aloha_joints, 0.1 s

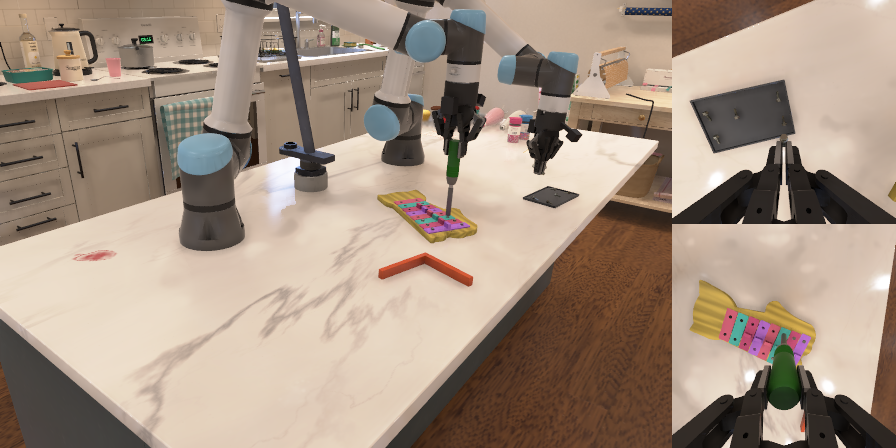R joints 34 13 97 110 90 -50, 450 5 202, 0 0 -100, 99 -10 0, 29. L joints -8 10 117 126 85 151, 556 328 100, -2 -10 -100, -36 -93 10, 3. Camera 979 -1115 516, -57 72 -39, 78 62 1
[-0.132, 0.181, 2.045, 2.194, 1.477, 2.642, 0.03, 0.592, 0.224, 1.698, 1.916, 1.564, -0.878, 0.34]

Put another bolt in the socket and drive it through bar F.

[-0.151, 0.150, 2.123, 2.322, 1.368, 2.549, 0.00, 0.592, 0.225, 1.710, 1.930, 1.564, -0.878, 0.00]
